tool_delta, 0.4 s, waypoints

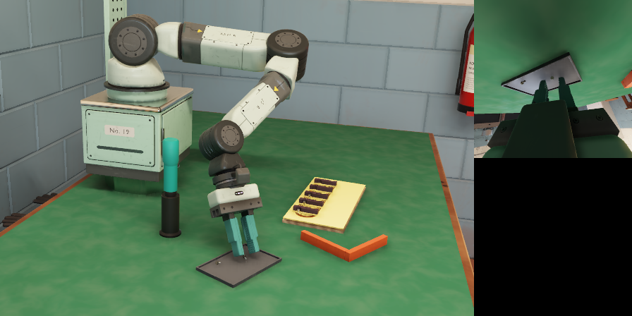R 38 526 1053, 26 85 -46, 87 0 49, 24. Camera 552, 1 31 95, 100 -4 0

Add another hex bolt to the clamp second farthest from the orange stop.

R502501504499501500500
